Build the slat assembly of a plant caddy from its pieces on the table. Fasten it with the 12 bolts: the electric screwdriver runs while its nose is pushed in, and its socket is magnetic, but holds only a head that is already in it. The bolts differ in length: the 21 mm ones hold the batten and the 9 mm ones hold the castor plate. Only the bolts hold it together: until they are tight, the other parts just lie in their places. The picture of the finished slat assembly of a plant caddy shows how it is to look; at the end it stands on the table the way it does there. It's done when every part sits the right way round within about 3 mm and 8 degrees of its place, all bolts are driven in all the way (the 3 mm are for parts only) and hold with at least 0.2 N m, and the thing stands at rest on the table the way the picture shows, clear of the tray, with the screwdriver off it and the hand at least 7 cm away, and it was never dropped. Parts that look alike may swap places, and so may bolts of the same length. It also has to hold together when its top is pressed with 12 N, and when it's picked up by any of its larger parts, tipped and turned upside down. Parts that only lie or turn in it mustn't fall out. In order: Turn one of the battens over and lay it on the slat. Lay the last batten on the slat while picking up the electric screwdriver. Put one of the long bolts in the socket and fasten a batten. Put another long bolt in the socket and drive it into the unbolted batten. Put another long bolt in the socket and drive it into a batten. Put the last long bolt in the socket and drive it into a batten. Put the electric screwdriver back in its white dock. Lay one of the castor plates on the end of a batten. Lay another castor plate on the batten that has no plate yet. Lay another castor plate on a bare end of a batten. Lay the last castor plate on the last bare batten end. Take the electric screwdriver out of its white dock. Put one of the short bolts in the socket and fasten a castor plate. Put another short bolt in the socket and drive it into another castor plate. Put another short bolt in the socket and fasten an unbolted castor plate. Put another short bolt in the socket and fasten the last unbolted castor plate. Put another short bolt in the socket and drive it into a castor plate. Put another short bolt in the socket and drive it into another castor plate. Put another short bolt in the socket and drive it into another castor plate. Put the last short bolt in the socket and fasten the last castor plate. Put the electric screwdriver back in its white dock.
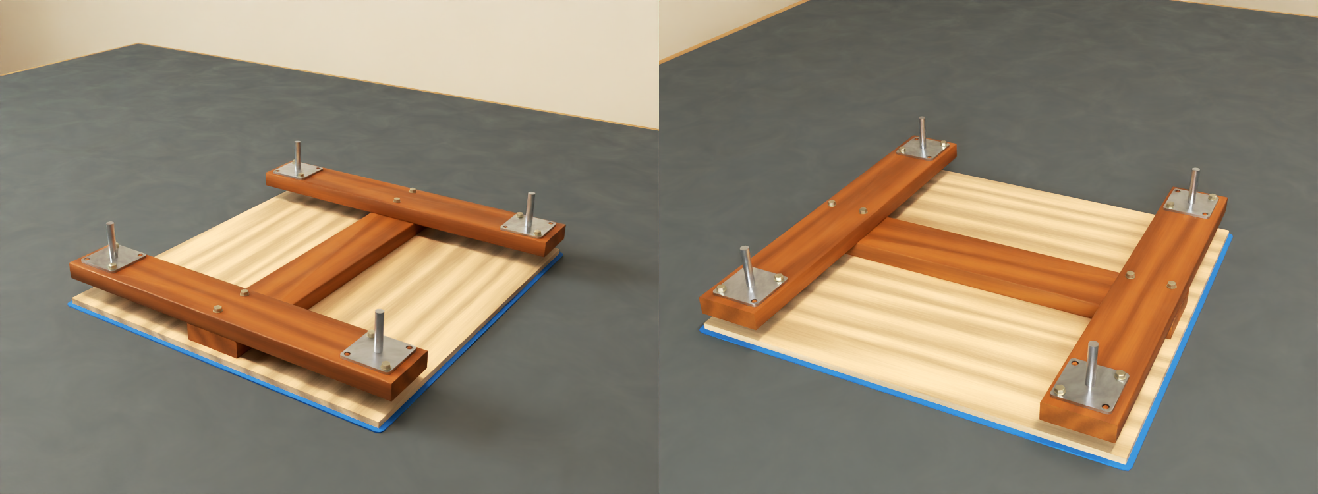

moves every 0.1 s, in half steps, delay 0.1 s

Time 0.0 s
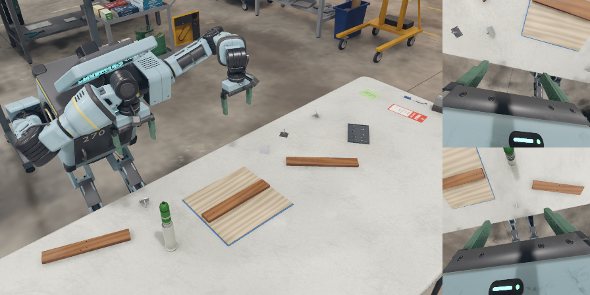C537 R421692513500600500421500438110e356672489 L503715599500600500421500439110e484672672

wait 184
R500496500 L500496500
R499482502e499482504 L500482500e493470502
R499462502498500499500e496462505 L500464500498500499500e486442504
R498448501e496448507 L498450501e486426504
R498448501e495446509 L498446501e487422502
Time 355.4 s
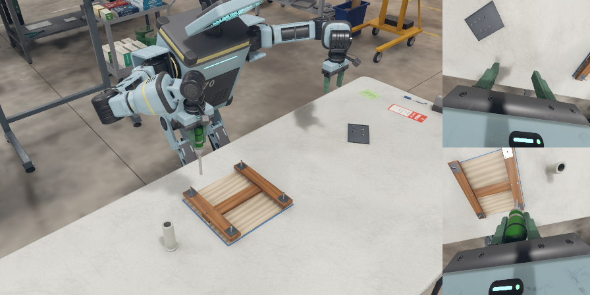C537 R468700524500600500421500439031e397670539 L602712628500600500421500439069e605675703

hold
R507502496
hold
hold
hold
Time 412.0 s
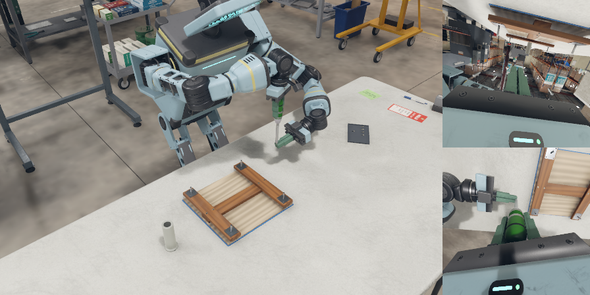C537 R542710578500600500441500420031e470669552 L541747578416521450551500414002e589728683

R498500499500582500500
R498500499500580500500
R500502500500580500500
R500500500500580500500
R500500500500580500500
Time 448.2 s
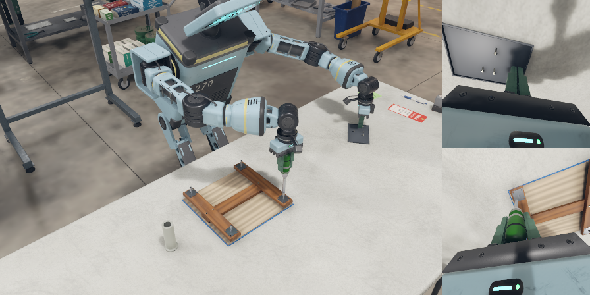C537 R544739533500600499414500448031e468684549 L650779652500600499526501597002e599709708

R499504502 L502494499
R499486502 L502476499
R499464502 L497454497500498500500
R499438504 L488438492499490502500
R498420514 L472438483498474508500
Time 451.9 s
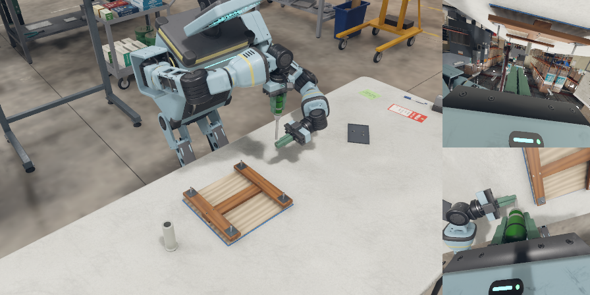C537 R541706578500600500414500448031e469663552 L541747578416521450551500414002e586733683

R501516496500474500500
R501516498500468500500
R500510500500466500500
R500506500498466499500
R500504500498466499500
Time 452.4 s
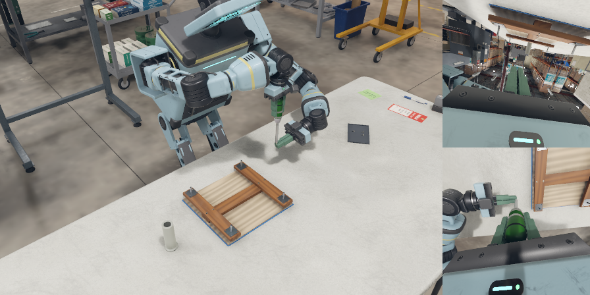C537 R541709578500600500431500428031e470666552 L541747578416521450551500414002e586733683

R500504500500466500500
R500504500500468500500
R500504500500480500500
hold
hold
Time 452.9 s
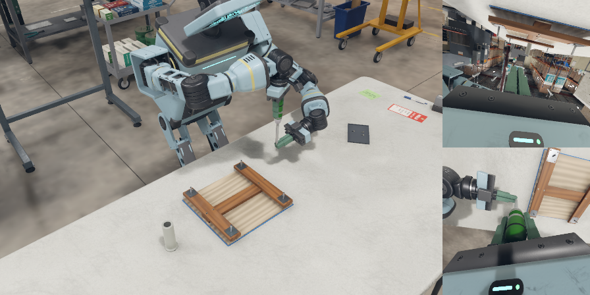C537 R541710578500600500452500413031e470667552 L541747578416522450551500414002e586733683

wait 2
R498502499
hold
R498502501499524502500
R499502502499558502500
R499502502500576500500
R500502500500580500500
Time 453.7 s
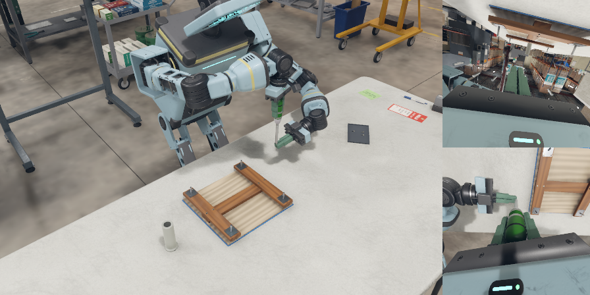C537 R541710578500600500435500424031e470666552 L541747578416522450551500414002e586733683

R500500500502582501500
R500500500500582500500
R499502502500580500500 L500498500
R500502500500580500500
R498502499500580500500
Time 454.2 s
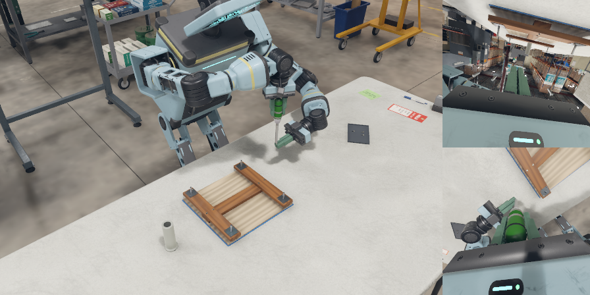C537 R541709578500600500400500490031e469665552 L541747578416521450551500414002e586733683

R498500499500560500500
R500502500500528500500
R500502500500498500500
R500502500500472500500
R500500500500468500500
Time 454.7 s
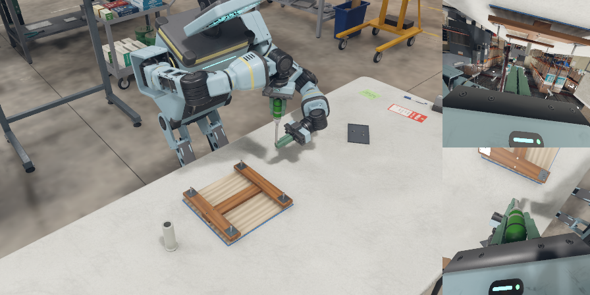C537 R541709578500600501405500532031e469664552 L541747578416521450551500414002e586733683

R500500500500482500500
hold
hold
hold
R500502500500506500500
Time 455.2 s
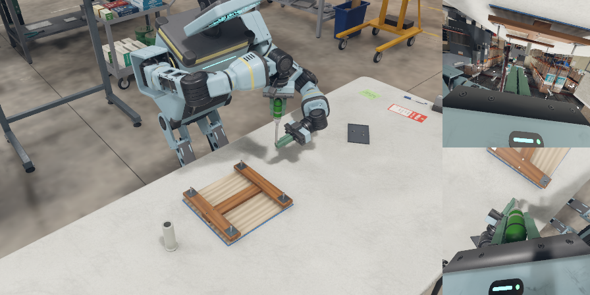C537 R541709578500600501401500516031e469665552 L541747578416521450551500414002e586733683

R500502500500524500500
R500500500500524500500
R500500500500482500500
R500502500500438500500
R500502500500422500500
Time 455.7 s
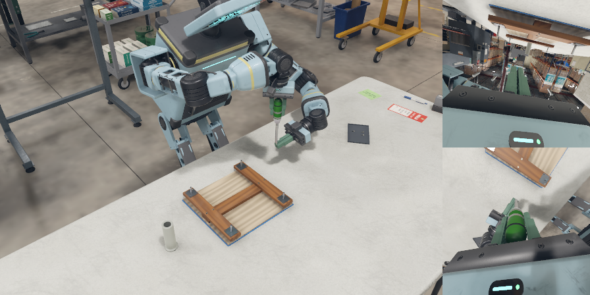C537 R541709578500600501402500520031e469665552 L541747578416521450551500414002e586733683

R500500500500420500500
R499500502500420500500
R501502502500420500500
R501502502500420500500
R500500500500420500500
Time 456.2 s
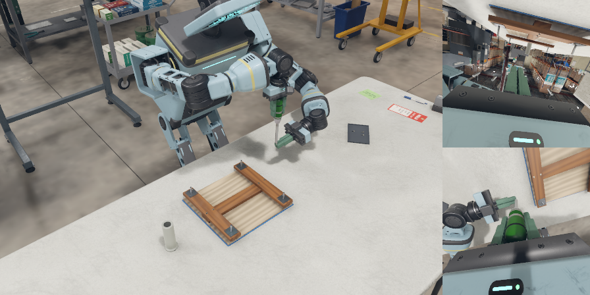C537 R541709578500600500419500441031e470667552 L541747578416521450551500414002e586733683

R500500500500426500500
R498502499500454500500
R500502500500488500500
R500500500500518500500
R500500500500534500500
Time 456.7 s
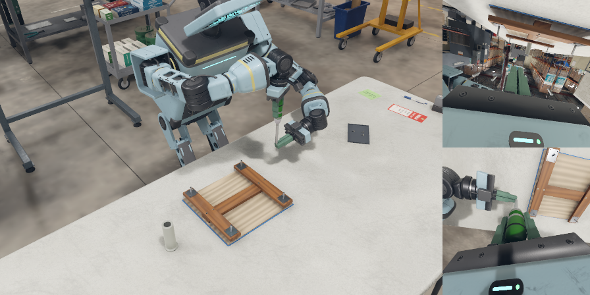C537 R541710578500600500449500414031e470669551 L541747578416521450551500414002e586733683

R500502500500526500500
hold
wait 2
R500500500500498500500
R499500502500484500500
R499502502500470500500
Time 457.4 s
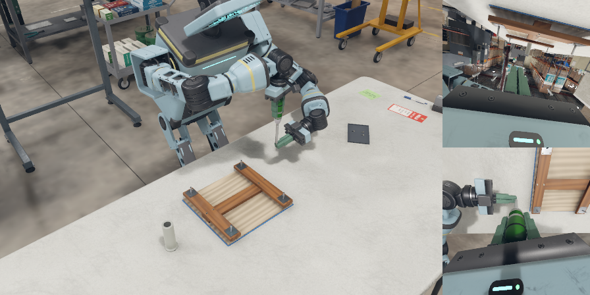C537 R541710578500600500437500422031e470668552 L541747578416521450551500414002e586733683

R498502501500500500500
R498500499500546500500
R498500499499572502500
R500500500499580502500
R500502500499580502500
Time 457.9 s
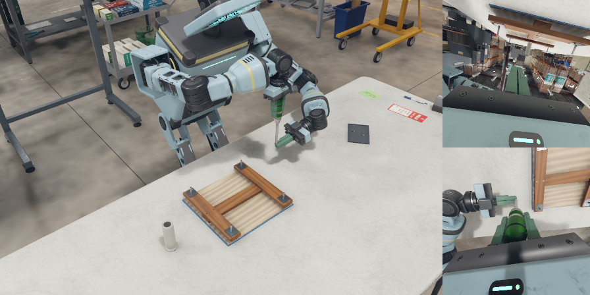C537 R541710578500600500423500436031e470668551 L541747578416521450551500414001e586733683

R500502500500580500500
R498500499500580500500
R498500499500580500500
R498500499499578502500
R500500500499558502500
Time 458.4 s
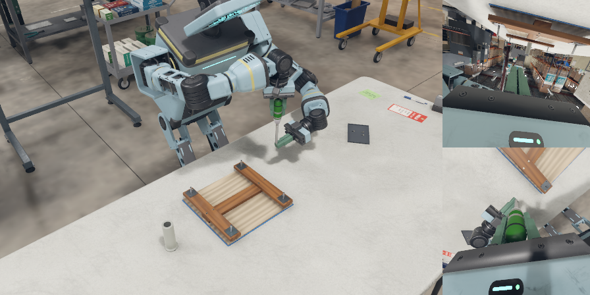C537 R541710578501600500400501507031e469667551 L541747578416521450551500414001e586733683

R500500500499526502500
R500500500500494500500
R498502499500470500500
R498502501499470502500
R500500500499484502500
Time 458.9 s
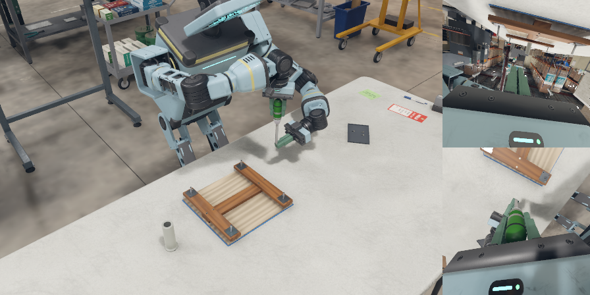C537 R541710578501600500403500523031e469667551 L541747578416521450552500414002e586733683

R500500500
hold
hold
Re509544499
hold
